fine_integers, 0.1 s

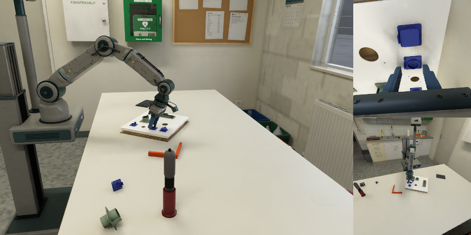R 571 -148 54, -29 19 -94, -54 -84 0, 43. Base. Camera 452 -1444 569, 18 92 -34, 98 -18 2
57102,-14753,5375,-28759,8517,5177,4333,0,0,0

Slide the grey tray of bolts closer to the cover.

57101,-14743,7390,-28759,8514,5171,4333,0,1,0
